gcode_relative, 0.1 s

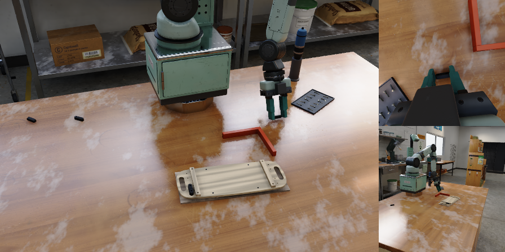R 222 259 782, 42 0 -91, 1 -100 0, 37. Camera 1178 -361 1541, -77 24 -59, 30 95 0

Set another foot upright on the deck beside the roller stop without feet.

G91 G1 X-0.3 Y0.1 Z0.3 A-0.4 B-3.8 C-0.1 S32.6
